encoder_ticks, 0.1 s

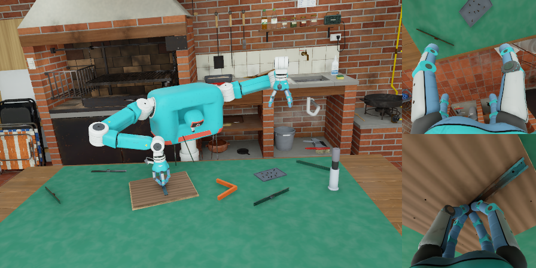R joints 50 74 -68 130 70 -77 -10, 327 -301 793, 0 0 -100, 19 98 0, 4, tips 0 -9 123, 14 0 123, 0 9 123, -13 0 123. L joints 79 80 -43 98 -75 115 -49, 424 390 1113, 0 0 -100, -1 -100 0, 126, tips 0 73 123, 73 0 123, 0 -73 123, -73 0 123. Torso joints 401. Base. Camera 1702 -710 1543, -85 40 -33, 45 89 -7
2619,2889,1276,3530,2846,1168,1930,4,0,-9,123,14,0,123,0,9,123,-13,0,123,2951,2962,1555,3165,1193,3358,1488,126,0,73,123,73,0,123,0,-73,123,-73,0,123,401,0,0,2048

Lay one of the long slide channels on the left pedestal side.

2617,2886,1275,3526,2843,1170,1928,0,0,-2,120,7,-1,120,-1,0,118,-6,-1,120,2951,2962,1555,3165,1193,3358,1488,126,0,73,123,73,0,123,0,-73,123,-73,0,123,401,0,0,2048
